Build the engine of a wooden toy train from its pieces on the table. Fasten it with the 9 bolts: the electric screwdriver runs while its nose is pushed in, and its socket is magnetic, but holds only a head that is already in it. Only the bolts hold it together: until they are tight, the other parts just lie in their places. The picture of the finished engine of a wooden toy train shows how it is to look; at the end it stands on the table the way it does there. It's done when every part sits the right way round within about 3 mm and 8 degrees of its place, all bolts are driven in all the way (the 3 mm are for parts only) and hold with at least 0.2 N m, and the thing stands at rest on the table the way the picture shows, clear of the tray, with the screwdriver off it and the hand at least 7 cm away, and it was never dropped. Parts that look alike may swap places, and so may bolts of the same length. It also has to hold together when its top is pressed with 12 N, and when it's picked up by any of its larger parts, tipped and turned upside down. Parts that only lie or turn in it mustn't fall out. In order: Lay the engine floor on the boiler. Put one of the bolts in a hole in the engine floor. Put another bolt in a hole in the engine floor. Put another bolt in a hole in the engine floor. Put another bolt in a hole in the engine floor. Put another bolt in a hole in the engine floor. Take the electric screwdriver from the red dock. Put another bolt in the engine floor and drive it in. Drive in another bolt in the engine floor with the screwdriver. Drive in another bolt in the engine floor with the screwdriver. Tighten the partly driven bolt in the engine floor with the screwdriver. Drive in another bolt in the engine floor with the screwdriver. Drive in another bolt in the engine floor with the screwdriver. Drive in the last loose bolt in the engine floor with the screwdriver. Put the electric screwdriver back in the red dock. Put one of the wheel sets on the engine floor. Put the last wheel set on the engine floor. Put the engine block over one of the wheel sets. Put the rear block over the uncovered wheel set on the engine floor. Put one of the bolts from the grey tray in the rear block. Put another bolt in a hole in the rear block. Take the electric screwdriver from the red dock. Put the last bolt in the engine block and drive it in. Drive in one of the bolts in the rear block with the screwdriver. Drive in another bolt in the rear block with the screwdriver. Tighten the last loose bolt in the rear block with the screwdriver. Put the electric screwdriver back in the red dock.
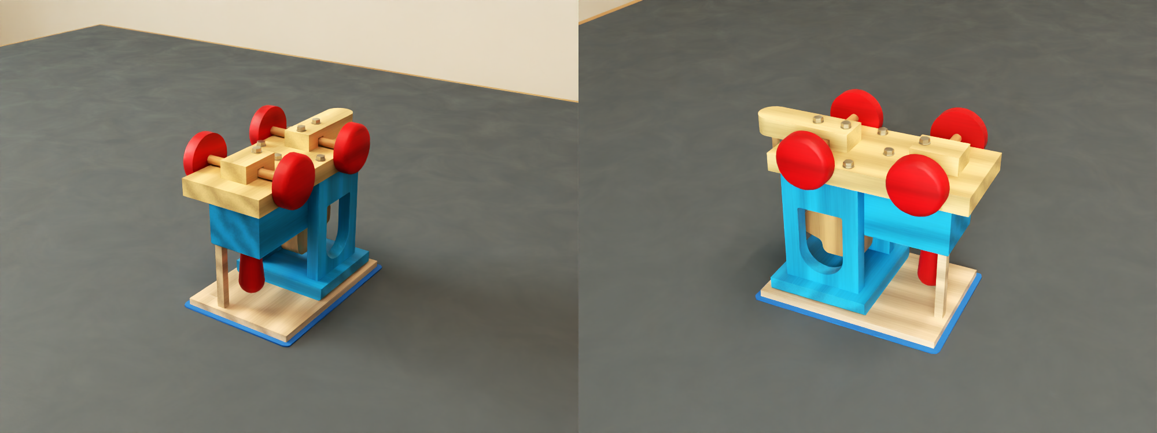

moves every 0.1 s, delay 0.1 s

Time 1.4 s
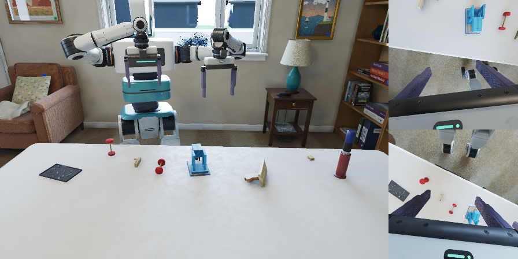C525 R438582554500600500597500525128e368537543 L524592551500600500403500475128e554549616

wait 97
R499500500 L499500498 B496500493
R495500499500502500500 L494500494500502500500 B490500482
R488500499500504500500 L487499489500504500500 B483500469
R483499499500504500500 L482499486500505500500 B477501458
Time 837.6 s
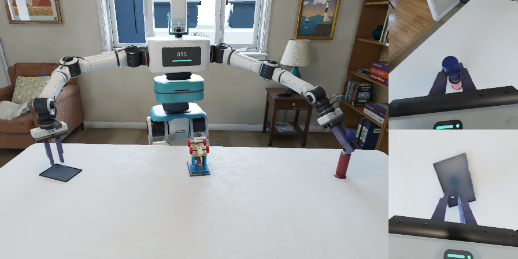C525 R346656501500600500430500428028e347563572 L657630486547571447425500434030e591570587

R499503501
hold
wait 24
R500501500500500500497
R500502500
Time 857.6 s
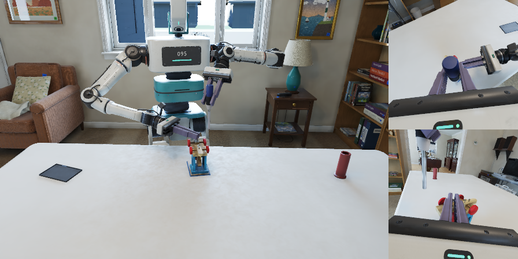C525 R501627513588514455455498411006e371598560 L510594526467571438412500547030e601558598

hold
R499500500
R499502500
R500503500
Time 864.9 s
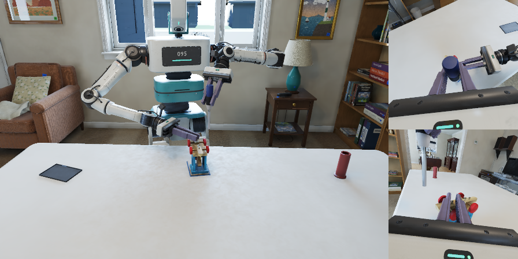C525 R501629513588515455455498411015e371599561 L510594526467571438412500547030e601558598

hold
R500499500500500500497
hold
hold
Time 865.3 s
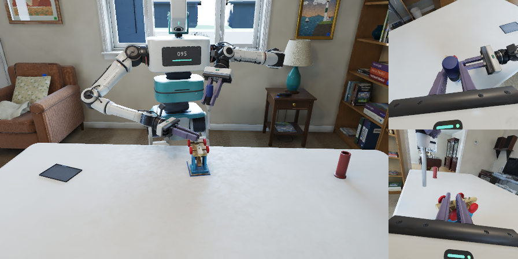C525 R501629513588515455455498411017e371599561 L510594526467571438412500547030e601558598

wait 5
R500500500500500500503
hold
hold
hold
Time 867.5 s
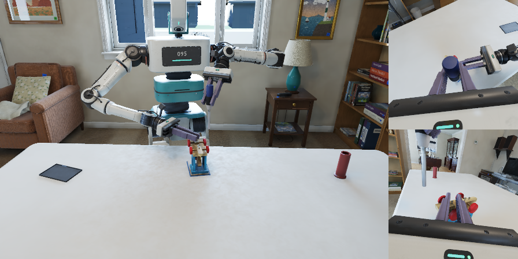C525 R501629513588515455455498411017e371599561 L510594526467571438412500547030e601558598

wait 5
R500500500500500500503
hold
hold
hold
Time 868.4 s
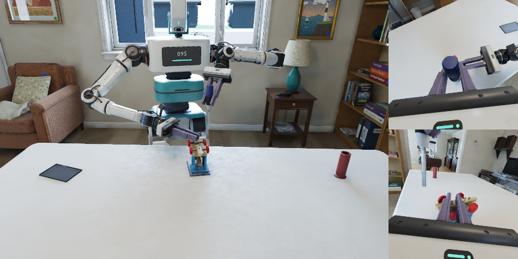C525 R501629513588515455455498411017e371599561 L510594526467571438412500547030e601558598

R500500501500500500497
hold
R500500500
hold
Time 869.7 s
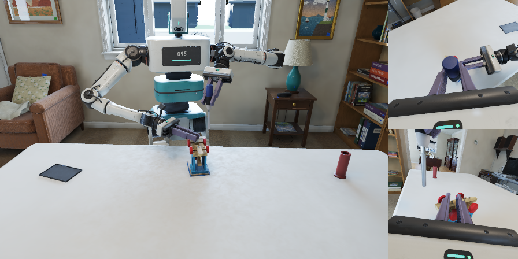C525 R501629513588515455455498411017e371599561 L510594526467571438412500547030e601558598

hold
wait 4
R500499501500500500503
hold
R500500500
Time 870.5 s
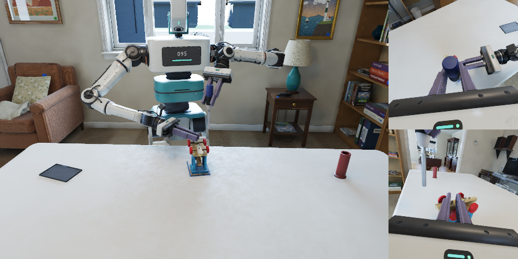C525 R501629513588515455455498411014e371599561 L510594526467571438412500547030e601558598

hold
R500500500500500500497
hold
R500499500500500500495
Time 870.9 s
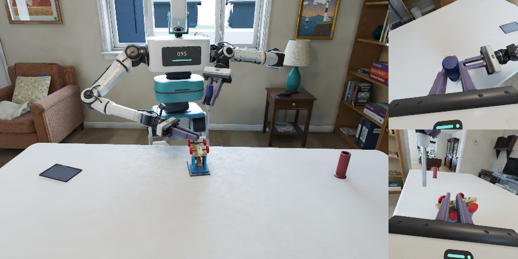C525 R501629513588515455455498411016e371599561 L510594526467571438412500547030e601558598

R499498500500500500506
R499496500
R499493502
R499493505501500501495
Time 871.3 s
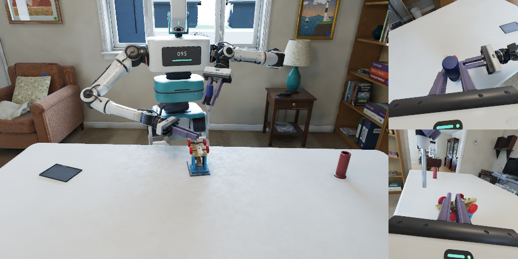C525 R500627514588515455455498411012e370597560 L510594526467571438412500547030e601558598

R499496509502500502500
R498500511502500503488
R498505510502500503500
R498508508502500502500
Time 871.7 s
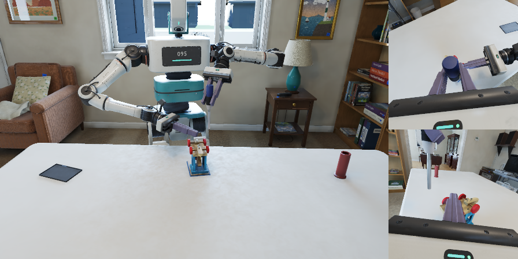C525 R500627518587519456455499411000e369593558 L510594526467571438412500547030e601558598

R499509504
R499510501
R500508500
R500505500
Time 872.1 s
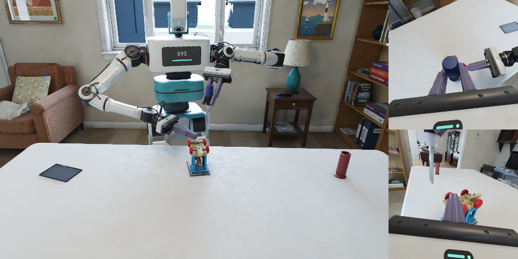C525 R499631519587520456455500411000e369595559 L510594526467571438412500547030e601558598

R500503500
hold
hold
hold
hold
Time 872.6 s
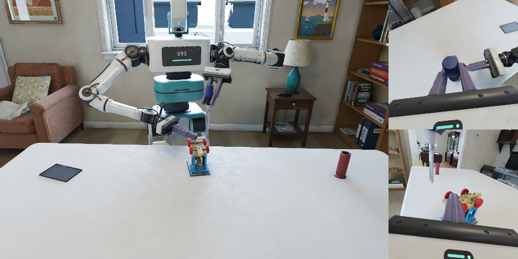C525 R499631519587520456455499411000e369596560 L510594526467571438412500547030e601558598

hold
hold
L499498499
L497496497
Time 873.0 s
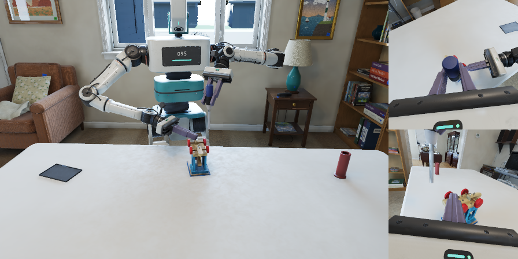C525 R499631519587520456455499411000e369596560 L510594526467571438412500547030e601558598

L494494493e495494491
L488494486
L484496480
L482498476
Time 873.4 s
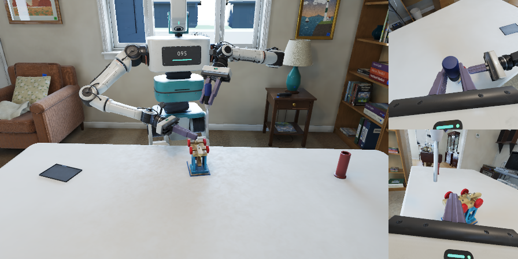C525 R499631519587520456455499411000e369596560 L506592521467571438412500547030e596556591

L482500475
L482504478
L485509484
L491513490
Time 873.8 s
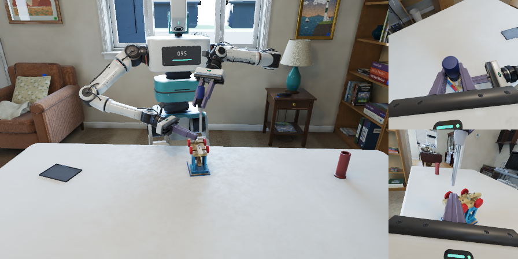C525 R499631519587520456455499411000e369596560 L500593512467571438412500547030e590557584

L496512495
L499508499
L500505500
hold
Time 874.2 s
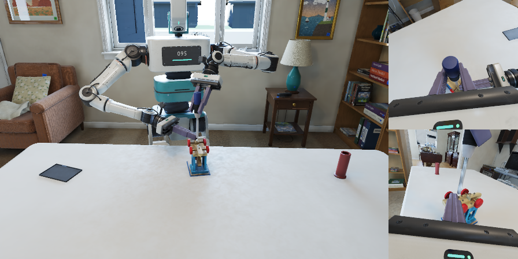C525 R499631519587520456455499411000e369596560 L497598509467571438412500547030e588560581

L500500500
hold
hold
hold
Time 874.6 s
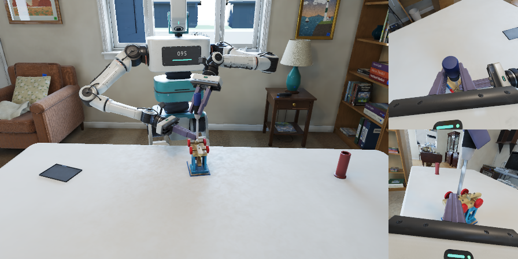C525 R499631519587520456455499411000e369596560 L497599509467571438412500547030e588560581

hold
hold
hold
hold
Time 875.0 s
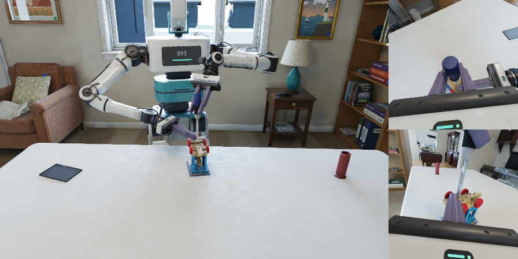C525 R499631519587520456455499411000e369596560 L497599509467571438412500547030e588560581

hold
hold
hold
hold
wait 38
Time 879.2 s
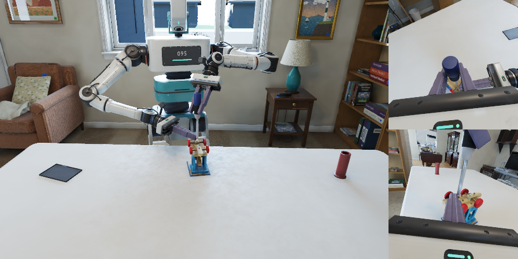C525 R499631519587520456455499411000e369596560 L497599509467571438412500547030e588560581

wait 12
L500500500
L499501500
L498503499500501499500
L499503499
L500502500
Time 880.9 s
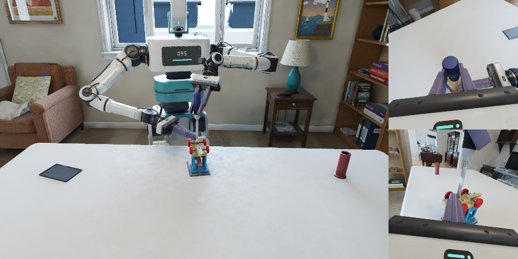C525 R499631519587520456455499411000e369596560 L496600509467571438412500548030e587560581

L500502500
L500502500
L500502500
L500502500
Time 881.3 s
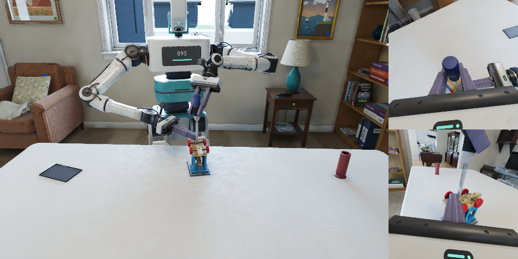C525 R499631519587520456455499411000e369596560 L496600509467571438412501548030e587561581

L500503500
L500503501
L500505501
hold
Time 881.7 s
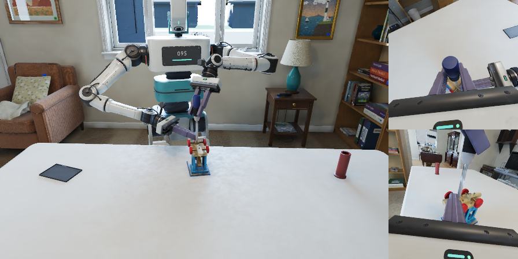C525 R499631519587520456455499411000e369596560 L496601509467571437412501548030e587561581

L500505500
L500506500
hold
R500503500
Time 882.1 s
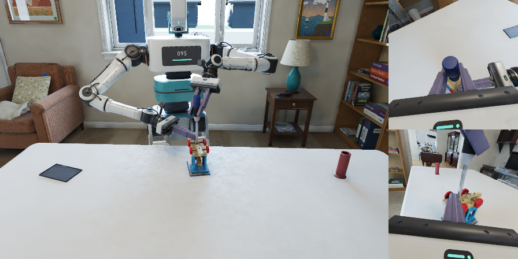C525 R499631519587520456455499411000e369596560 L496601509467571437412501548030e587561581

hold
hold
hold
hold
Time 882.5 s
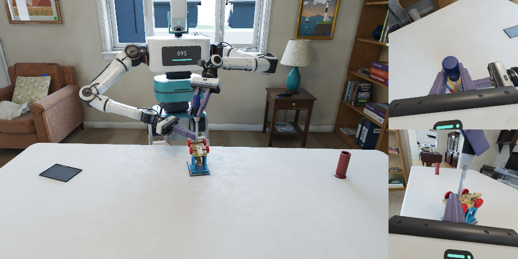C525 R499631519587520456455499411000e369596560 L496601509467571437412501548030e587561581

hold
hold
L500506500
hold
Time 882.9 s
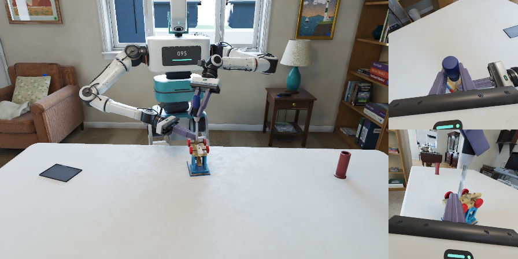C525 R499631519587520456455499411000e369596560 L496601509467571437412501548030e587562581

hold
hold
L500506500
hold
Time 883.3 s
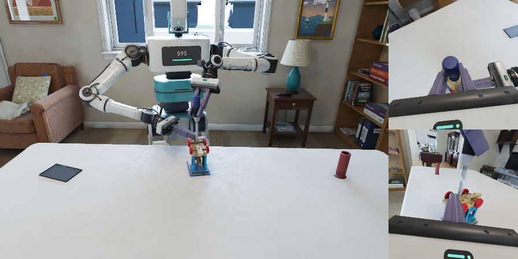C525 R499631519587520456455499411000e369596560 L496602509467571437412501548030e587562581

L500506500
hold
L500506500
hold
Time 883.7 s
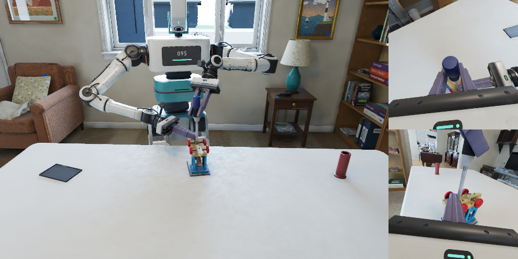C525 R499631519587520456455499411000e369596560 L496602509467571437412501548030e587562581

L500506500
hold
L500506500
L500507500
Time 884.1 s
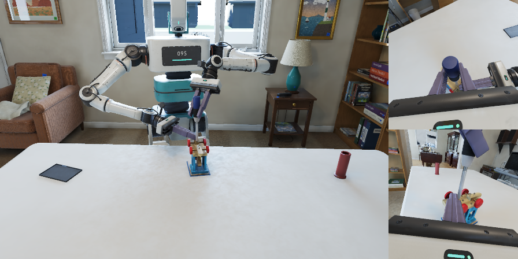C525 R499631519587520456455499411000e369596560 L496602509467571437412501548030e587562581

hold
hold
hold
L501507500
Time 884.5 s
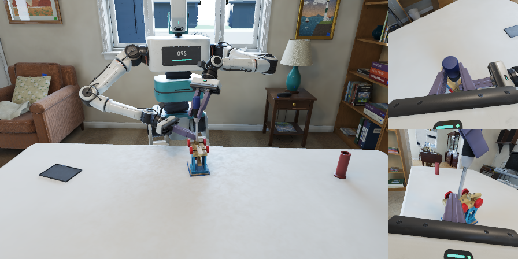C525 R499631519587520456455499411000e369596560 L496602509467571437412501548030e587562581

hold
hold
L500507500
hold
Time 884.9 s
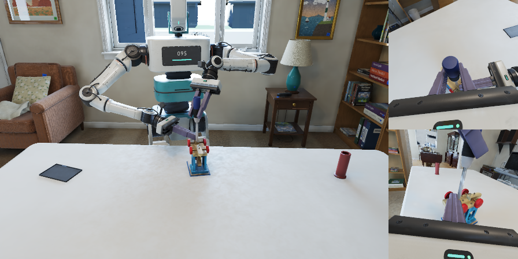C525 R499631519587520456455499411000e369596560 L496603509467570437412501548030e587562581

hold
hold
hold
L500507499
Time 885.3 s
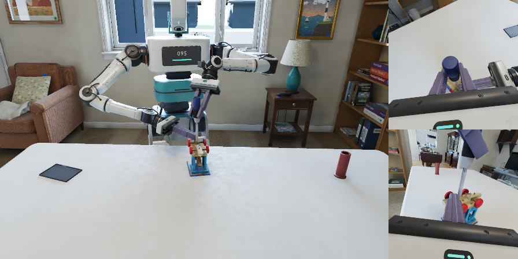C525 R499631519587520456455499411000e369596560 L496603509467571437412501548030e587562581

hold
L500507500
hold
hold
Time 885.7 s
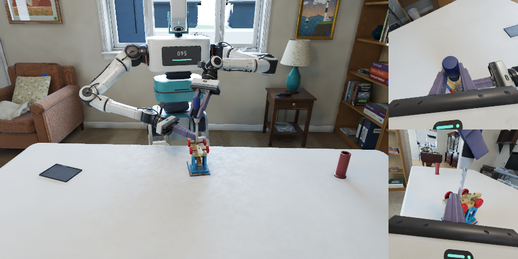C525 R499631519587520456455499411000e369596560 L496603509467571438412501548030e587562581

hold
hold
hold
hold
